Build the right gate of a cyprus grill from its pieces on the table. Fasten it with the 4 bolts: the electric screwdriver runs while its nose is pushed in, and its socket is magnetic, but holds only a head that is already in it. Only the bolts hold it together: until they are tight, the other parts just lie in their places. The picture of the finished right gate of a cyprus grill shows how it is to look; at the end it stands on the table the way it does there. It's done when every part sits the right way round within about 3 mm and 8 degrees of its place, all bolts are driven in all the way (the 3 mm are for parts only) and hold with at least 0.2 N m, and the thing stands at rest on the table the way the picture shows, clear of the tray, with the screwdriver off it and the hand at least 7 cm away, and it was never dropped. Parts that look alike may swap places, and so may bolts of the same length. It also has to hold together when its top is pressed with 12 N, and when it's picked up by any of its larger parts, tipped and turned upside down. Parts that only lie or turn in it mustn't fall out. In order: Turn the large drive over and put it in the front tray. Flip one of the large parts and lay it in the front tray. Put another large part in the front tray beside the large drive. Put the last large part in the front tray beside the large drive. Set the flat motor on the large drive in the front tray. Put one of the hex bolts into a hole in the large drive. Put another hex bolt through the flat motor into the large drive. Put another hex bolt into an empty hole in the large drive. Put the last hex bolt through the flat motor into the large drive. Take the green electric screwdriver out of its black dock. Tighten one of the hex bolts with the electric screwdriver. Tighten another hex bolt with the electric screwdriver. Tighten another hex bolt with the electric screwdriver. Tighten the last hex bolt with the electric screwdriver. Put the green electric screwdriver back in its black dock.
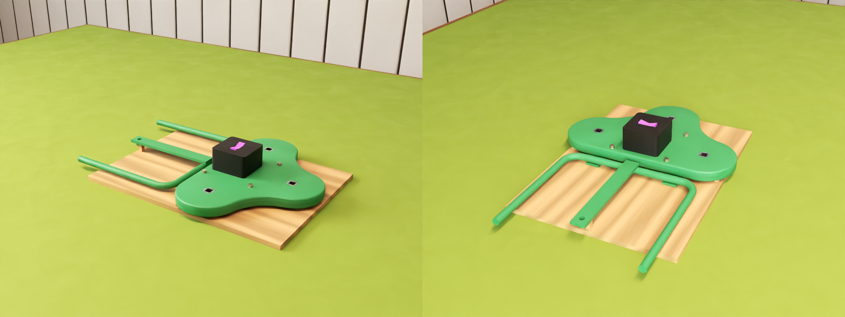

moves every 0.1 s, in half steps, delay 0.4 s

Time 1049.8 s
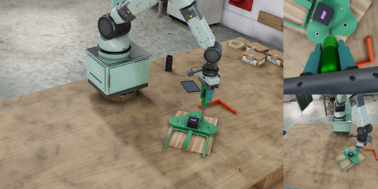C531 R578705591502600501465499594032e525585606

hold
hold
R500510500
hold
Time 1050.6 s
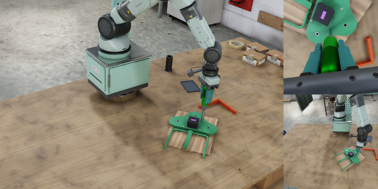C531 R578706591502600501465499594032e526586606

R498510501
hold
hold
R500512500
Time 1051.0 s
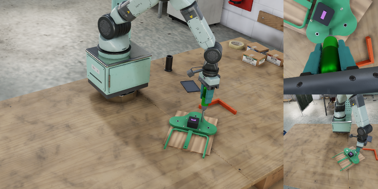C531 R578706591501600501465499594032e526586606

hold
hold
hold
hold
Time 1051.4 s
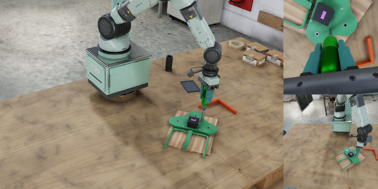C531 R578706591502600501465500594032e526586606

hold
hold
hold
hold
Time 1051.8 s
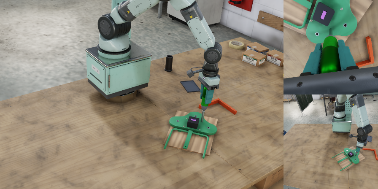C531 R578706591501600501465499594032e526586606

hold
R500512500
hold
hold
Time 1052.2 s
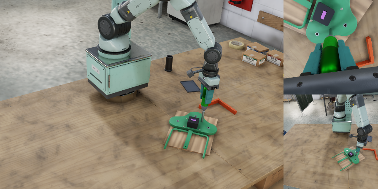C531 R578706591501600501465499594032e526586606

R498510501
hold
hold
hold
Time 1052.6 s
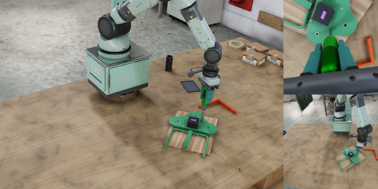C531 R578706591501600501465499594032e526586606

hold
hold
hold
hold
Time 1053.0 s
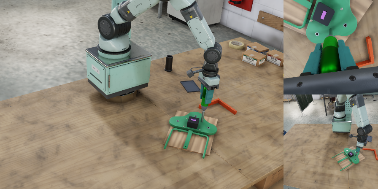C531 R578706591502600501465500594032e526586606

hold
hold
hold
hold
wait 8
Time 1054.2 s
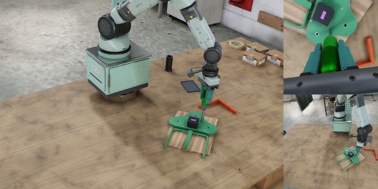C531 R578706591502600501465500594032e526586606

hold
hold
hold
hold
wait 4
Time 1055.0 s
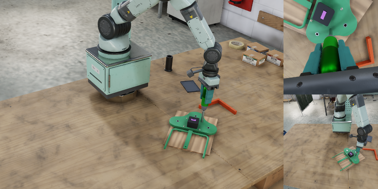C531 R578706591502600501465500594032e526586606

hold
hold
hold
hold
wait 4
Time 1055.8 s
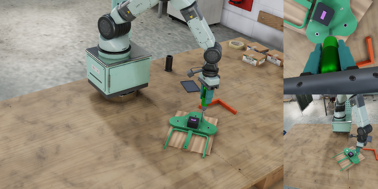C531 R578706591502600501465500594032e526586606

R499496498
R499478496
R495462477
R488448453
R483450442
R483458442
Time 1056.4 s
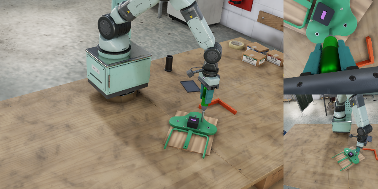C531 R578705591502600501465499594032e525585606

R488482453
R492508469
R496512486
hold
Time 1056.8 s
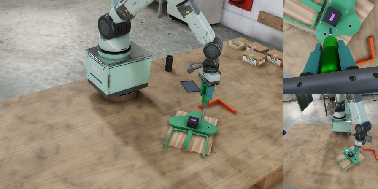C531 R576697583502600501465500594032e520582604

R500498500
hold
hold
hold
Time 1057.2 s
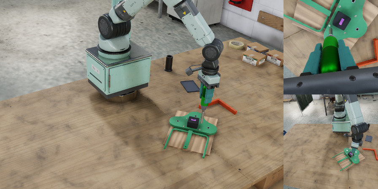C531 R574696576502600501465500594032e518583601

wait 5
R499502498
R497510495
R493520493
R494524494
R499524498
R500518500
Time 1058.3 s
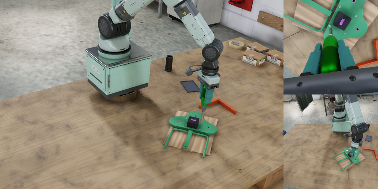C531 R574697576502600501465500594032e518583601

R500514500
R500508500
R501504502
hold
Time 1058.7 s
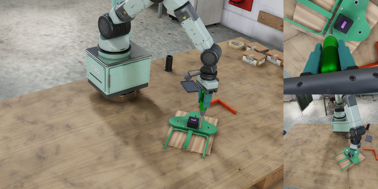C531 R573702575502600501465500594032e519586599

R500500500
R500498500
R501498502
hold
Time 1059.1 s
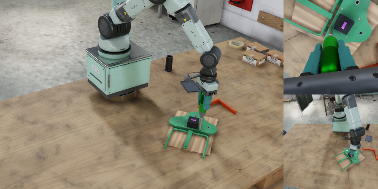C531 R573704575502600501465500594032e520587598

R499498503
R499498503
R499498503
hold
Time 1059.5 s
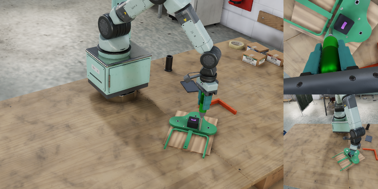C531 R573704575502600501465500594032e520587598

hold
hold
hold
hold
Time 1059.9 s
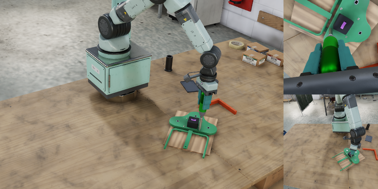C531 R573704576502600501465500594032e520587599

hold
hold
hold
hold
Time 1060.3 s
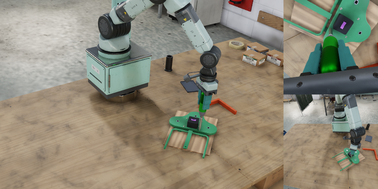C531 R573704576502600501465500594032e520587599

hold
hold
hold
hold
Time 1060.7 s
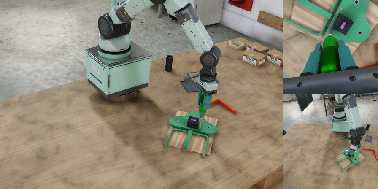C531 R573704576502600501465500594032e520587599

hold
R499502498
R499506498
R500512500
R501512502
R501510502
hold
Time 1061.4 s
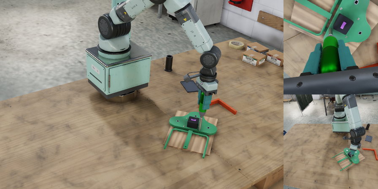C531 R573704576502600501465500594032e520587599

R498510501
R498510501
R500510500
R500510500
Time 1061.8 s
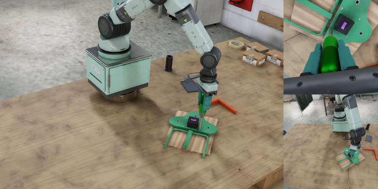C531 R573705575501600501465500594032e521587598

R500510500
R500512500
hold
hold
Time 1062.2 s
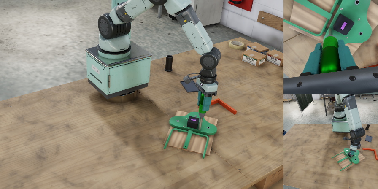C531 R573705575502600501465500594032e521588598

R498512501
hold
hold
hold
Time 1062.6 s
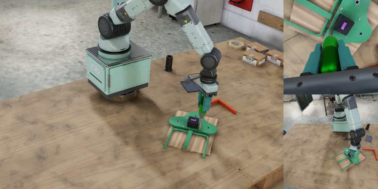C531 R573705575501600501465499594032e521588598

R500512500
hold
hold
R498514501
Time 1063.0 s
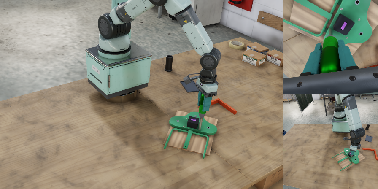C531 R573706575502600501465500594032e521588598

hold
R498512501
hold
hold
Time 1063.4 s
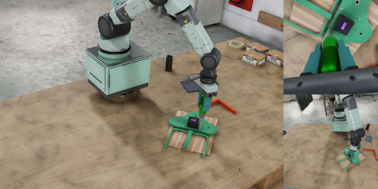C531 R573706575501600501465499594032e521588598

R500512500
hold
hold
R498512501
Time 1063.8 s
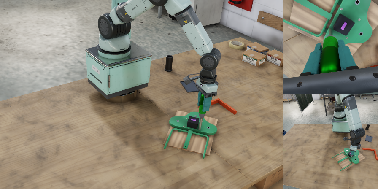C531 R573706575502600501465500594032e521588598

hold
hold
R500512500
hold
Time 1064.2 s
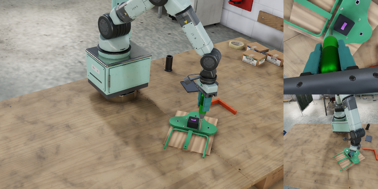C531 R573706575501600501465499594032e521588598

hold
R498512501
hold
hold
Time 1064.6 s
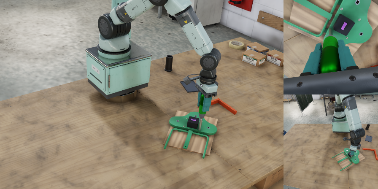C531 R573706575501600501465499594032e521588598

hold
hold
hold
hold
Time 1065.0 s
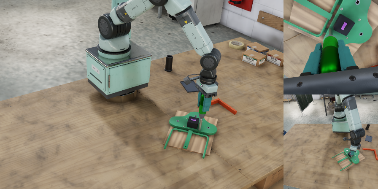C531 R573706575501600501465500594032e521588598

hold
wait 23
R499498503
R497478507
R494458528500492500500
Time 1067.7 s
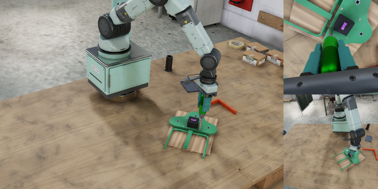C531 R573706575502600501465500594032e521588598

R492444553501482502500
R488446573500476500500
R481454591502474503500
R485464601501472502500
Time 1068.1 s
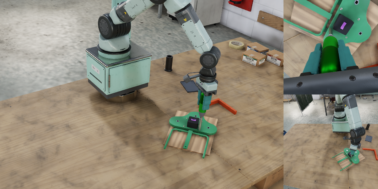C531 R573703577502600500465500594032e520587599

R485474604500472500500
R484478606500472500500
R484480606501472502500
R483480605501472502500
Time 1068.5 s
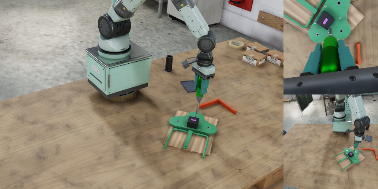C531 R570693593502600501449500586032e515577607

R482480610500472500500
R481480606500474500500
R483482605500472500500
R486484605500472500500
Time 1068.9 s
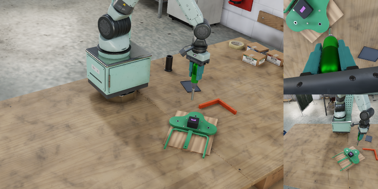C531 R567689616501600501432500573032e512569618

R486484603500472500500
R485484604501472502500
R485484604501474502500
R483482605503472501500
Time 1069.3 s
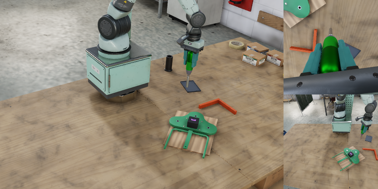C531 R563685638501600501419501558032e510564629

R481482606502472499500
R483482602500474500500
R483484605500472500500
R483482609500472500500
